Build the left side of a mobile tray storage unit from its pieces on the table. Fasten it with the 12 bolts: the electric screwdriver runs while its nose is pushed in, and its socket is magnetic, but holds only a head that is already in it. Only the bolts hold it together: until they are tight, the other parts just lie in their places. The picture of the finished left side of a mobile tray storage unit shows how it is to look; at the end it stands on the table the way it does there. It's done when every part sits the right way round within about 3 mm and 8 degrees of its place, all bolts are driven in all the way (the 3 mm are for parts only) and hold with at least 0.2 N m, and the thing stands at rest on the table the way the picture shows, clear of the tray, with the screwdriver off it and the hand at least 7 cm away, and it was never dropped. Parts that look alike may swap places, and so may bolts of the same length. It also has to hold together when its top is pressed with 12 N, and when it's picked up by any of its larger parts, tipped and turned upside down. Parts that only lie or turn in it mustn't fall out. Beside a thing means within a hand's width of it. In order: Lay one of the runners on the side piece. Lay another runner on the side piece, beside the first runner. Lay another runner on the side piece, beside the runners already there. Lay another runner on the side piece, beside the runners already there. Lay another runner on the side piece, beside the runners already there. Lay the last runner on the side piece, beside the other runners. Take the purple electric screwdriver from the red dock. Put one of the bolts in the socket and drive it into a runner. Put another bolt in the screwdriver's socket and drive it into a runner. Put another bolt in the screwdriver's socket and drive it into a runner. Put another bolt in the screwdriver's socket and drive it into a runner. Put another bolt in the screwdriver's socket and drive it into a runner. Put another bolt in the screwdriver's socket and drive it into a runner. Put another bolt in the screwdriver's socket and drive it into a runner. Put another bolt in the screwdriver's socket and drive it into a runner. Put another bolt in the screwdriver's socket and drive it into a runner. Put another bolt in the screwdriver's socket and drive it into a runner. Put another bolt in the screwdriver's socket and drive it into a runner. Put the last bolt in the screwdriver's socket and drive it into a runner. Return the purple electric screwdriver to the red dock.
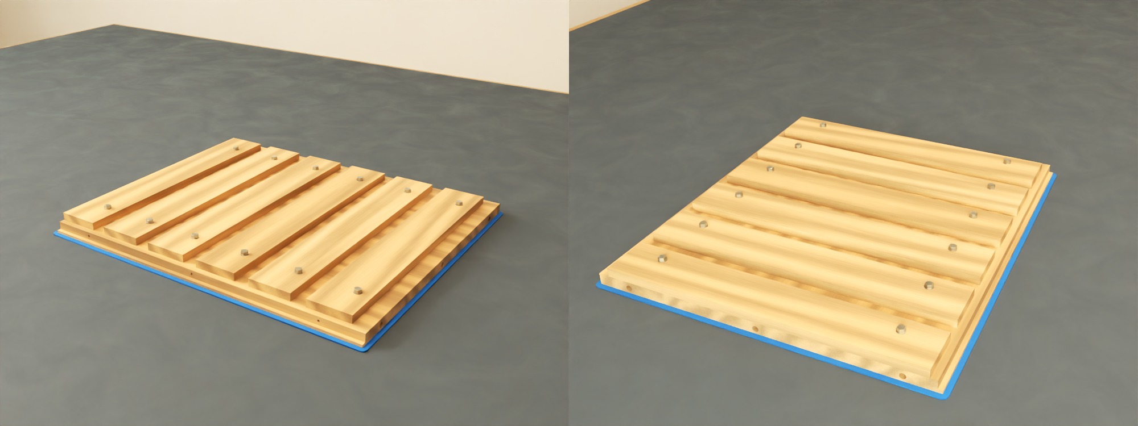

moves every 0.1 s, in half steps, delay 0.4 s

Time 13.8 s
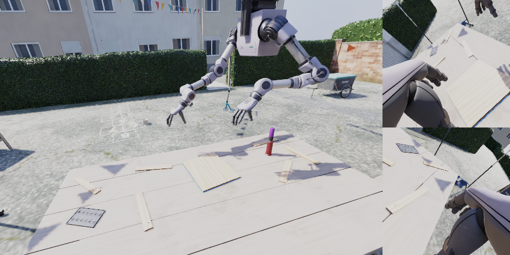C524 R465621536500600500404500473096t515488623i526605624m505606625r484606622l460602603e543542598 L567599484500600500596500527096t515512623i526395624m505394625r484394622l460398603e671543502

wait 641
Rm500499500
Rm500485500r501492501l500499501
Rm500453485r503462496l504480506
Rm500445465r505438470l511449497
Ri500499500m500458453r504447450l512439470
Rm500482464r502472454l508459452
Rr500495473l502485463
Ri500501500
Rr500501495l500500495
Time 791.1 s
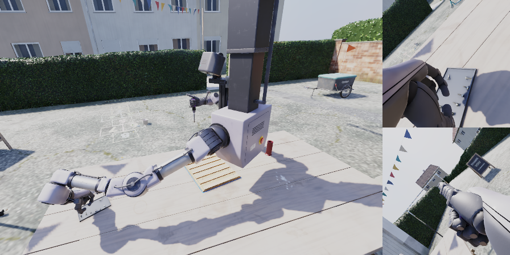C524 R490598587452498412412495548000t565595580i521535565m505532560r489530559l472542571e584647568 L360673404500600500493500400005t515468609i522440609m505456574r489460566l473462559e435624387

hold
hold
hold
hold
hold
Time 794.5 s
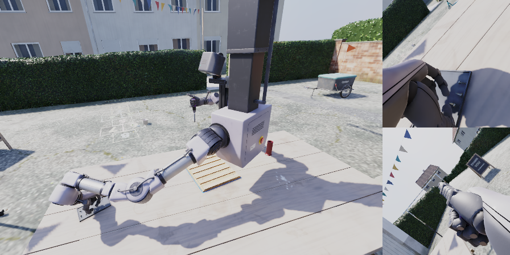C524 R491599588453499412412495547000t565595580i521535565m505532560r489530559l472542571e583647569 L364683408500600500492500400005t515468609i522440609m505456574r489460566l473462559e439629383

L500506500
hold
L500504500t501500500
hold
hold
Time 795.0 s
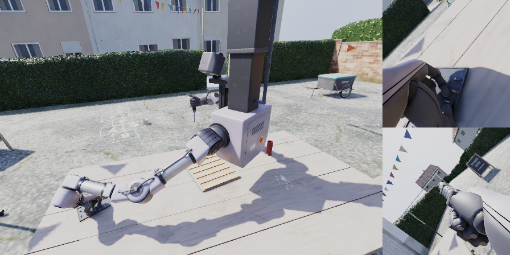C524 R491598588453498412412495547000t565595580i521535565m505532560r489530559l472542571e583647568 L364685408500600500491500400004t515468608i522440609m505456574r489460566l473462559e439630384

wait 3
L502504500t500501501
hold
L502506500
Lt500499500i500502500
Li500501500
Lt501496499i500504499m500500498r500500499l500500499
Lt501494498i500505498m500500497r500500497l500500497
Lt501494498i500505498m500500497
Lt501495498i500504498m500500497r500500497
L500504500i500503499m500500497r500500497l500500498
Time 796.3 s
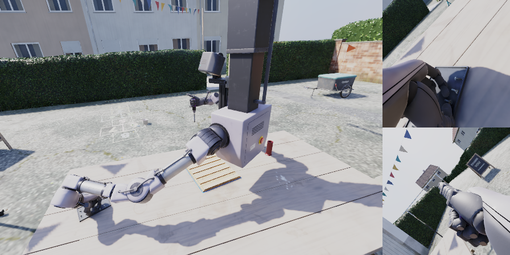C524 R490598588453498412412495547000t565595580i521535565m505532560r489530559l472542571e583647568 L364685408500600500491500400002t515466608i522441609m505456574r489460566l473462559e439630384

Lt500497500m500500497l500500498
L501504502i500502500m500500497r500500497l500500498
Lt500497500i500503500m500500497r500499497l500499498
Lm500500497l500499498
L502506500i500502500m500500497r500499498l500499498
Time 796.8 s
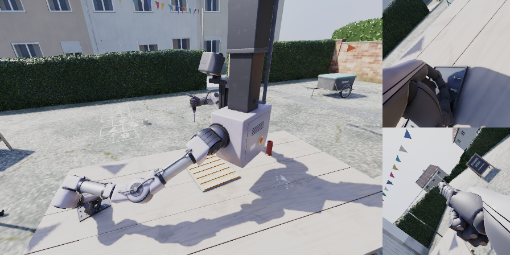C524 R490598587453498412412495547000t565595580i521535565m505532560r489530559l472542571e583647568 L364685408500600500491500400000t516460606i521447607m505456568r489460561l473462555e439631384

Li500502499r500499498l500499498
Lt501496499i500503499m500499498
Lr500499499l500499499
L501504502r500499499
Lt501496499
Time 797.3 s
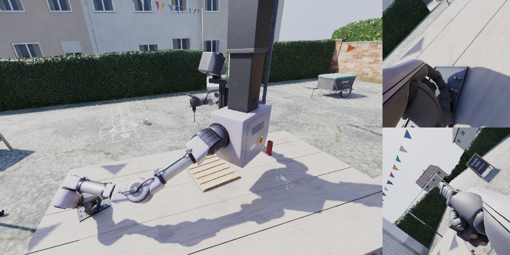C524 R490598588453498412412495547000t565595580i521535565m505532560r489530559l472542571e583647568 L364685408500600500491500400000t516460606i521447608m505456564r488459557l472461552e439631384

L502502500t501497500r500499500
L500500500t501499500i500501499m500500501r500500502l500500501
L500494500m500501503l500501502
L500490502i500502499r500501503
L500486500t500498500i500503499
